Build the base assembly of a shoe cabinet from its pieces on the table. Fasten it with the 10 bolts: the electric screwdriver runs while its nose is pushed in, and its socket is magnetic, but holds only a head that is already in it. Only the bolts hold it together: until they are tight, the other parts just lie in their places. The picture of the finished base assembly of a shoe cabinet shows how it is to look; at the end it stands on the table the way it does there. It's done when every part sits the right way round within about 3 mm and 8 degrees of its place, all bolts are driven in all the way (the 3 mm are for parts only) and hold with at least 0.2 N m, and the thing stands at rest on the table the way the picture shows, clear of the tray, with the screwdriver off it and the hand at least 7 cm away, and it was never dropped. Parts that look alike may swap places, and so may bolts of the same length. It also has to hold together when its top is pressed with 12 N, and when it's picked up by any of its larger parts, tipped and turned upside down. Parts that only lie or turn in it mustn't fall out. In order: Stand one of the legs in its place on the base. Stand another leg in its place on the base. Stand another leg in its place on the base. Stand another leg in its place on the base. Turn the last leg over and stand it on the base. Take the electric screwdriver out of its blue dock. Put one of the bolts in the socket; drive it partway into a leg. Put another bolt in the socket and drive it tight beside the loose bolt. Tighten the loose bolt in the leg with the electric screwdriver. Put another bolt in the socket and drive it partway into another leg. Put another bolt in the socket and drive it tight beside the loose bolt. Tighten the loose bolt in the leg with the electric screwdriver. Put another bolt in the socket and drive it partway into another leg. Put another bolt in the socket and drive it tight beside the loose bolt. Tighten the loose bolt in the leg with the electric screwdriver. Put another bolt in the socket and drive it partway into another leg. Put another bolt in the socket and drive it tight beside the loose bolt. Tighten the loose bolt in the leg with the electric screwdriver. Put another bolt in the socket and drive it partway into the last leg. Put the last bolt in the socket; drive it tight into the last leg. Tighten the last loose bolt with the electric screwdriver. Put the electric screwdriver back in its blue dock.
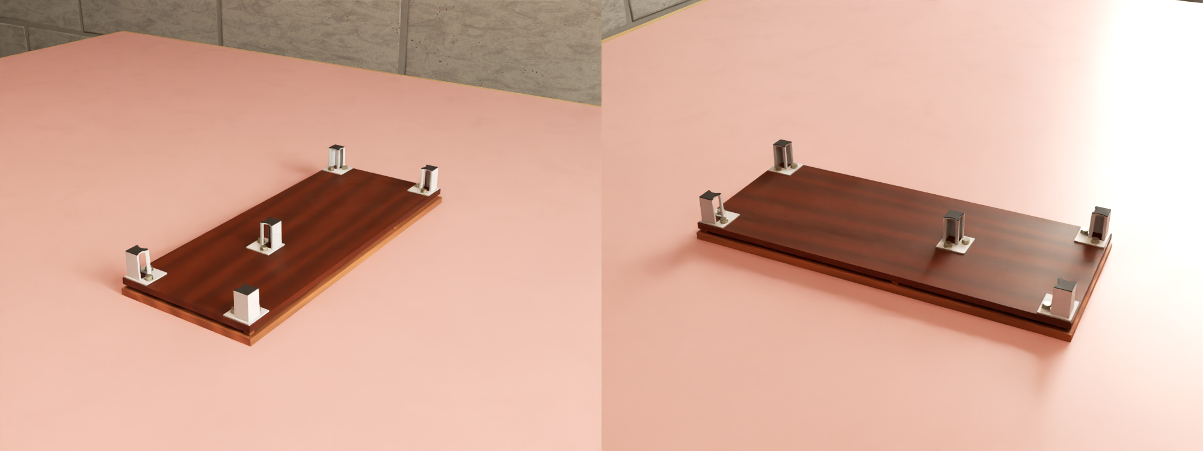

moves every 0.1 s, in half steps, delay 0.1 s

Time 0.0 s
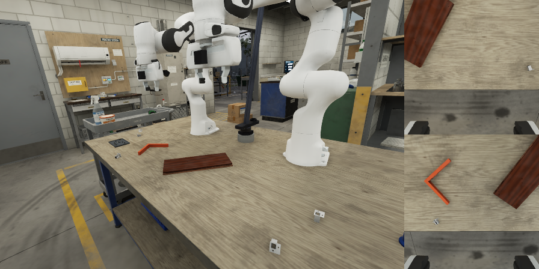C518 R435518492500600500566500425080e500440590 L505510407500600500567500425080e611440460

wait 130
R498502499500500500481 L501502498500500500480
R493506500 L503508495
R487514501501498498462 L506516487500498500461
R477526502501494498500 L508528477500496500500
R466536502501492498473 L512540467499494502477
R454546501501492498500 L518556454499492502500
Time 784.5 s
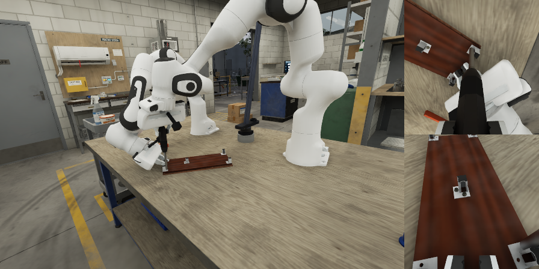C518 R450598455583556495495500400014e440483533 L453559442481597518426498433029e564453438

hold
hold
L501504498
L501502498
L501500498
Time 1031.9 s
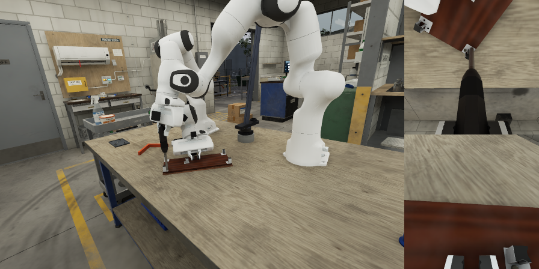C518 R484598460517555418402500480014e463463536 L453560441480596482566500424028e564452445

hold
L500508500
L500510500
hold
L501510498
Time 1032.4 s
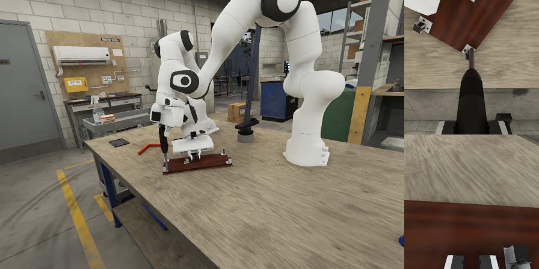C518 R484598460517555418402500480014e463463536 L453560441479596482566500425028e564452445

hold
L501510498
hold
hold
L503510499
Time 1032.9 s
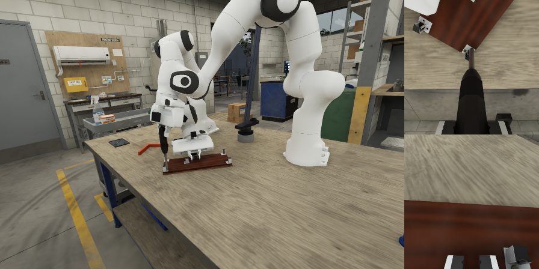C518 R484598460517555418402500480014e463463536 L453560441480596482566500425028e564452445

hold
L501510498
L500510500
hold
hold
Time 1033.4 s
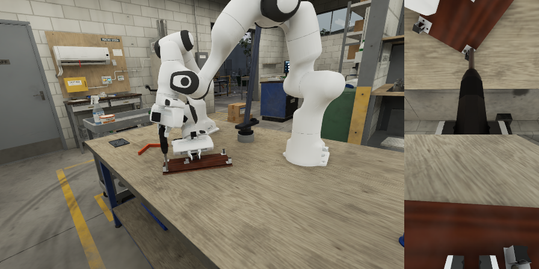C518 R484598460517555418402500480014e463463536 L453560441480596482566500425028e564452445

L501510498
hold
L503512499
hold
hold
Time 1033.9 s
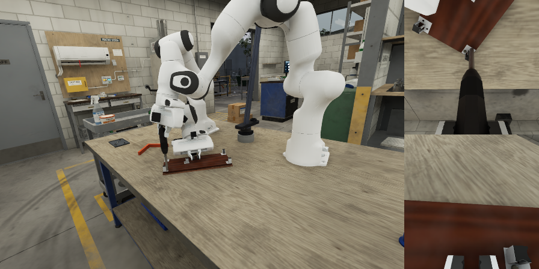C518 R484598460517555418402500480014e463463536 L453561441479596482566500425028e564452445

hold
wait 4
Le495502511
hold
hold
hold
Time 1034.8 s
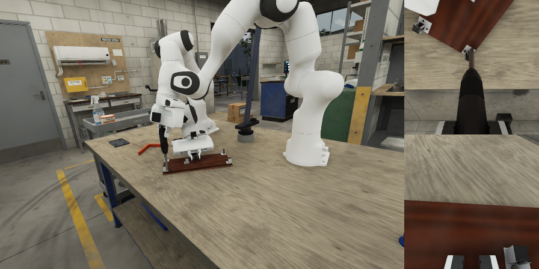C518 R484598460517555418402500480014e463463536 L453561441479596482566500424028e564452447

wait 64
L501508498
L500504500
L500498500
L503492499
L504480498
